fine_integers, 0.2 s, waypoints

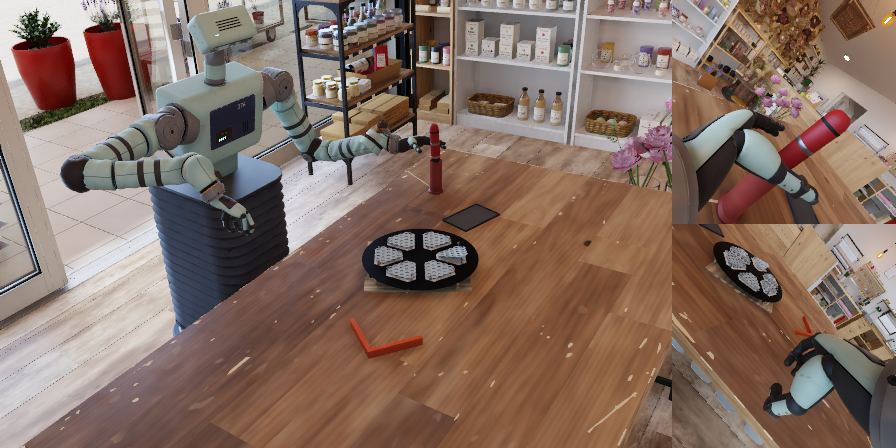R 452 -319 151, 0 1 -100, 98 18 0, 18, tips 14 18 91, 14 60 92, 5 36 62. L 571 409 151, 95 -30 0, -30 -95 6, 81, tips 13 10 103, 18 -87 105, 3 -89 105. Base. Camera 1654 -1322 1007, -58 66 -48, 78 63 -7
45151,-31912,15065,-20077,-24112,-123,1791,1384,1789,9069,1413,6033,9175,543,3647,6243,57109,40897,15098,20418,-2518,20240,8060,1316,1011,10341,1760,-8736,10483,332,-8938,10511,0,0,0

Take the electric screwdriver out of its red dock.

45165,-31903,15070,-20081,-24116,-121,1817,1349,1762,9052,1415,6038,9171,540,3659,6156,60837,39634,15139,20453,-2532,20228,8040,1372,940,10375,1774,-8875,10484,317,-8972,10508,-19,70,0
